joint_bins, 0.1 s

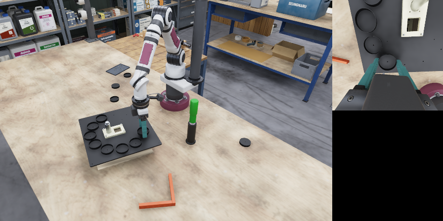R joints -25 30 106 -14 51 37, 352 165 111, -1 0 -100, -43 -90 0, 52. Camera 798 796 810, -54 -58 -61, -74 67 1

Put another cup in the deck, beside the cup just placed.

128 128 128 128 127 128 150
